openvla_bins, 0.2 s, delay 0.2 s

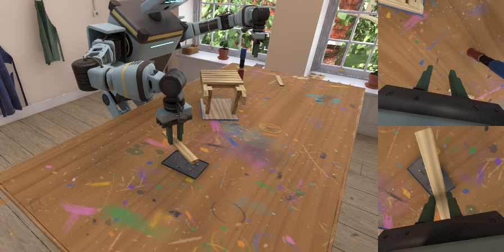R -48 45 835, -1 84 53, -84 29 -47, 27. L 377 -412 1380, -1 86 50, -1 -50 86, 38. Base. Camera 563, 2 -86 -50

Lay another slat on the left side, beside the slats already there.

144 101 149 132 107 114 1 128 128 128 128 128 128 88 128 128 128
